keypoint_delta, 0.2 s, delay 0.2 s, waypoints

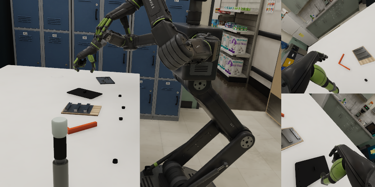R -279 375 1450, 1 100 0, -95 1 -30, 39, tips 15 8 120, 15 80 114, 6 44 74, -10 40 66, -21 39 60. L -87 139 1044, 1 100 0, 98 0 21, 96, tips 15 12 123, 21 -106 124, 4 -106 125, -13 -107 122, -28 -104 102. Base. Camera 507, 2 31 95, 100 -7 0

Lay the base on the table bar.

R500513502471501505528501492t502516487i502490494m500500501r500500500l500500500 L500500500 B500499501
